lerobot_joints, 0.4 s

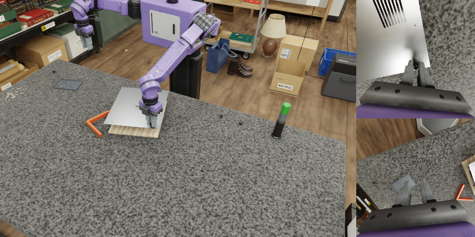R joints 95 81 99 122 -38 -126 86, 408 -331 231, 1 0 -100, 0 100 0, 27. L joints 118 19 24 72 -19 -65 37, 607 247 89, 0 -1 -100, 0 100 -1, 16. Torso joints 705. Base. Camera 1345 838 919, -65 -39 -65, -53 85 1
{"right_j1.pos": 95.2, "right_j2.pos": 80.8, "right_j3.pos": 98.6, "right_j4.pos": 121.9, "right_j5.pos": -37.6, "right_j6.pos": -126.1, "right_j7.pos": 86.3, "right_grip.pos": 29, "left_j1.pos": 118.3, "left_j2.pos": 18.5, "left_j3.pos": 24.1, "left_j4.pos": 72.3, "left_j5.pos": -19.4, "left_j6.pos": -64.6, "left_j7.pos": 36.7, "left_grip.pos": 17, "t1.pos": 704.8, "forward.pos": 0.0, "left.pos": 0.0, "turn_left.pos": 0.0}

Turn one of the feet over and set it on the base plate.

{"right_j1.pos": 95.2, "right_j2.pos": 80.8, "right_j3.pos": 98.6, "right_j4.pos": 121.9, "right_j5.pos": -37.7, "right_j6.pos": -126.0, "right_j7.pos": 86.2, "right_grip.pos": 29, "left_j1.pos": 117.9, "left_j2.pos": 18.4, "left_j3.pos": 24.0, "left_j4.pos": 72.0, "left_j5.pos": -19.5, "left_j6.pos": -64.3, "left_j7.pos": 36.6, "left_grip.pos": 11, "t1.pos": 704.8, "forward.pos": 0.0, "left.pos": 0.0, "turn_left.pos": 0.0}
